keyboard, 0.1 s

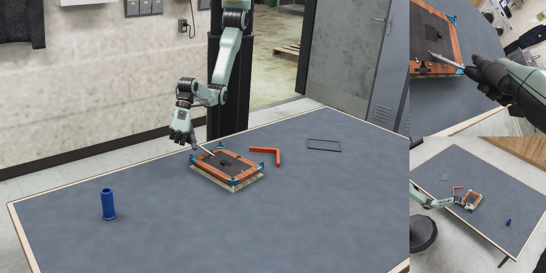R -103 767 1447, -22 97 2, -4 1 -100, 0, tips 80 115 94, 28 39 89, 7 36 73, -15 35 62. Base. Camera 836, 0 44 90, 100 -1 0

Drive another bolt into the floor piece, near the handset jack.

> d3 s1
